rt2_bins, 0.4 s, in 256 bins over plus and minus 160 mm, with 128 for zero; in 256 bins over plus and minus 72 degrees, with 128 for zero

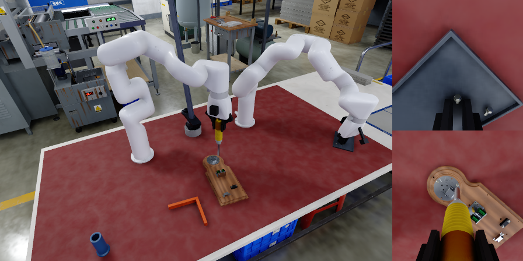R 307 8 245, 1 -1 -100, 83 55 0, 34. L 481 665 30, -15 2 -99, -14 -99 0, 9. Camera 1057 -404 858, -74 30 -60, 41 91 -6

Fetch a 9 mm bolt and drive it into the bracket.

0 128 128 128 128 128 128 196 128 128 130 128 128 128 255
